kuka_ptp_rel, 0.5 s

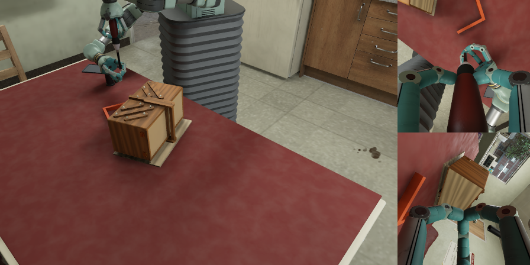R joints 56 4 -75 48 -63 81 55, 467 163 128, -39 90 -19, -8 18 98, 0, tips 0 -8 132, 7 4 131, -7 3 131. L joints 102 36 -91 109 -118 115 44, 460 155 310, 0 2 -100, 99 15 0, 25, tips 0 23 132, 18 -9 131, -17 -8 132. Torso joints 400. Base. Camera 634 1547 835, -29 -74 -61, -93 37 -1

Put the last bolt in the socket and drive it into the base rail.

R: PTP_REL {A1 -0.01, A2 0.03, A3 0.01, A4 0.05, A5 0.00, A6 -0.01, A7 0.01}
L: PTP_REL {A1 -1.04, A2 0.43, A3 -0.57, A4 -0.11, A5 -0.54, A6 -1.09, A7 -1.06}
L: GRIP(10.4)
L: SET_middle({middle_x 0.1, middle_y 0.9, middle_z 0.0})
